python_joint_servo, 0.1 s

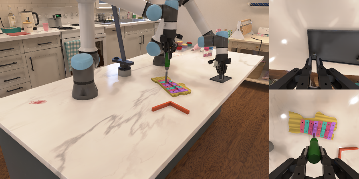R joints 36 2 108 109 90 -34, 369 -26 217, 0 0 -100, 94 -34 0, 29. L joints -9 20 123 153 77 -16, 605 315 41, 21 -19 -96, 16 97 -16, 11. Camera 979 -1115 516, -57 72 -39, 78 62 1
right.servo_j([0.633, 0.033, 1.878, 1.906, 1.565, -0.588])
right.gripper.move(0.029)
left.servo_j([-0.153, 0.342, 2.144, 2.670, 1.349, -0.276])
left.gripper.move(0.011)

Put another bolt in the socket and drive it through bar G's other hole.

right.servo_j([0.633, 0.032, 1.877, 1.904, 1.565, -0.588])
right.gripper.move(0.000)
left.servo_j([-0.154, 0.343, 2.144, 2.672, 1.349, -0.276])
